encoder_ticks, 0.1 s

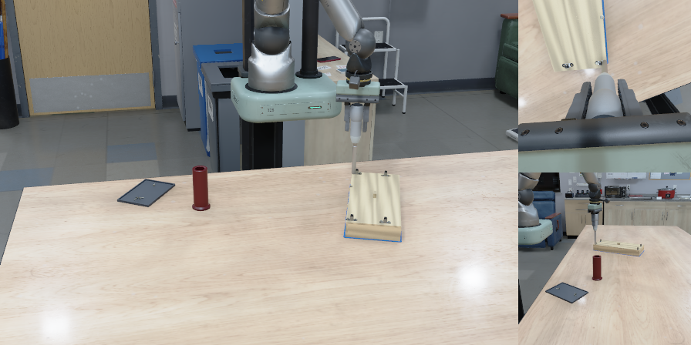R joints 11 28 38 125 -30 36 69, 420 153 179, 0 0 -100, -36 -93 0, 35. Torso joints 563. Base. Camera 2040 -420 771, -90 17 -39, 19 98 0
2169,2372,2481,3465,1711,2457,2838,35,563,0,0,2048

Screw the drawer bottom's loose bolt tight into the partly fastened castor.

2164,2376,2476,3463,1705,2456,2844,25,563,0,0,2048
